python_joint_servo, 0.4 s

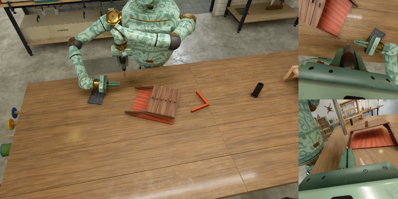R joints 62 60 -80 89 -40 79 -133, 437 -183 79, -17 98 -12, 98 16 -7, 2. L joints 112 -12 -79 74 142 -127 -37, 434 -131 257, 0 0 -100, 17 -98 0, 34. Torso joints 233. Base. Camera 1370 120 1068, -64 -6 -77, -10 99 0
right.servo_j([1.087, 1.046, -1.399, 1.551, -0.696, 1.385, -2.324])
right.gripper.move(0.002)
left.servo_j([1.955, -0.210, -1.371, 1.293, 2.473, -2.224, -0.646])
left.gripper.move(0.034)
torso.move(0.233)
base.move(0.000, 0.000, 0.000)

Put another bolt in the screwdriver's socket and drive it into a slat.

right.servo_j([1.046, 1.014, -1.375, 1.587, -0.674, 1.322, -2.377])
right.gripper.move(0.006)
left.servo_j([1.936, -0.266, -1.378, 1.274, 2.429, -2.192, -0.636])
left.gripper.move(0.000)
base.move(0.000, 0.000, -0.001)
